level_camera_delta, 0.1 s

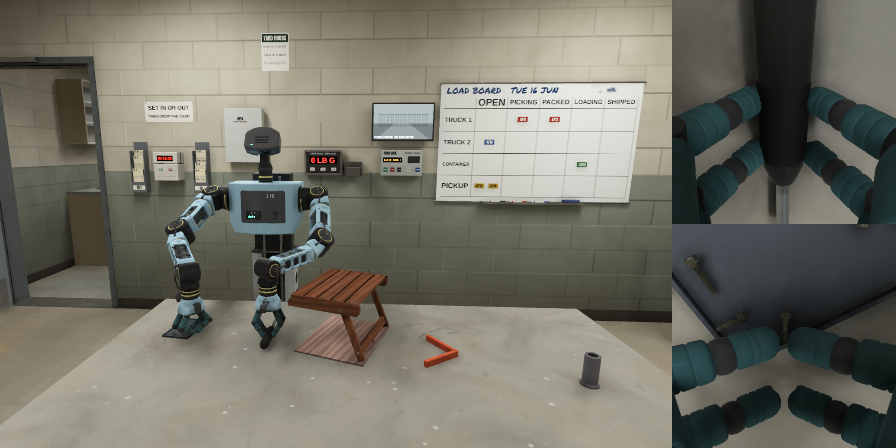R -489 618 1278, 0 100 0, 64 0 77, 3, tips 19 -10 109, 19 9 109, -19 10 109, -19 -10 109. L -226 601 1269, 0 100 0, -100 0 5, 20, tips 19 19 130, 19 -18 130, -19 -18 130, -19 19 130. Base. Camera 625, 0 18 98, 100 0 0

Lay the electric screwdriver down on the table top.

R500500500500500500501t500500500i500500500m500500500r500500500 L500500501500500500496t500502500i500499500m500498500r500502500 B500500500
